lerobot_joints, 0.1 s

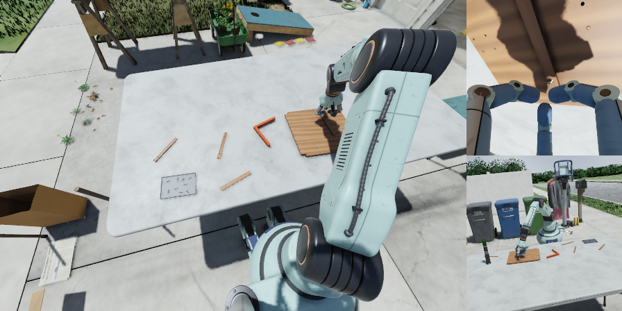R joints 33 40 81 -16 37 -59, 483 -407 53, 6 -36 -93, 78 61 -18, 13, tips 0 -15 132, 12 7 132, -12 8 132. Torso joints 180. Base. Head -14 62. Camera 41 194 650, 46 -11 -88, -24 -97 0
{"j1.pos": 32.9, "j2.pos": 40.2, "j3.pos": 80.7, "j4.pos": -16.4, "j5.pos": 36.7, "j6.pos": -58.9, "grip.pos": 9, "thumb_x.pos": 0.0, "thumb_y.pos": -14.6, "thumb_z.pos": 132.4, "index_x.pos": 12.2, "index_y.pos": 7.2, "index_z.pos": 132.5, "middle_x.pos": -12.1, "middle_y.pos": 7.7, "middle_z.pos": 132.3, "t1.pos": 180.0, "forward.pos": 0.0, "left.pos": 0.0, "turn_left.pos": 0.0, "pan.pos": -14.0, "tilt.pos": 61.9}

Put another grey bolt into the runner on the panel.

{"j1.pos": 32.4, "j2.pos": 39.5, "j3.pos": 82.0, "j4.pos": -16.0, "j5.pos": 36.7, "j6.pos": -59.3, "grip.pos": 9, "thumb_x.pos": 0.0, "thumb_y.pos": -14.6, "thumb_z.pos": 132.2, "index_x.pos": 12.0, "index_y.pos": 7.0, "index_z.pos": 132.4, "middle_x.pos": -11.8, "middle_y.pos": 7.4, "middle_z.pos": 132.6, "t1.pos": 180.0, "forward.pos": 0.0, "left.pos": -0.2, "turn_left.pos": 0.0, "pan.pos": -14.2, "tilt.pos": 61.8}
